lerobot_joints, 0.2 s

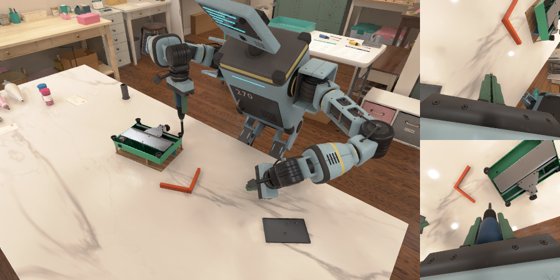R joints 142 26 -88 96 -71 99 -98, 489 -93 277, 1 0 -100, -17 -99 0, 34. L joints 116 63 -94 97 -56 67 -15, 505 260 92, -7 -62 -78, -60 -60 53, 2. Torso joints 347. Base. Camera 1126 597 827, -61 -52 -60, -65 76 1
{"right_j1.pos": 141.8, "right_j2.pos": 26.0, "right_j3.pos": -87.9, "right_j4.pos": 96.2, "right_j5.pos": -70.9, "right_j6.pos": 99.0, "right_j7.pos": -98.1, "right_grip.pos": 31, "left_j1.pos": 116.0, "left_j2.pos": 63.0, "left_j3.pos": -93.8, "left_j4.pos": 96.9, "left_j5.pos": -56.4, "left_j6.pos": 66.6, "left_j7.pos": -14.7, "left_grip.pos": 1, "t1.pos": 346.8, "forward.pos": 0.0, "left.pos": 0.0, "turn_left.pos": 0.0}

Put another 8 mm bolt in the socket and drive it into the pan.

{"right_j1.pos": 141.8, "right_j2.pos": 19.5, "right_j3.pos": -86.9, "right_j4.pos": 94.4, "right_j5.pos": -70.4, "right_j6.pos": 98.2, "right_j7.pos": -93.3, "right_grip.pos": 0, "left_j1.pos": 110.3, "left_j2.pos": 62.4, "left_j3.pos": -89.4, "left_j4.pos": 98.4, "left_j5.pos": -50.0, "left_j6.pos": 62.6, "left_j7.pos": -29.3, "left_grip.pos": 0, "t1.pos": 347.2, "forward.pos": 0.0, "left.pos": 0.0, "turn_left.pos": 0.0}
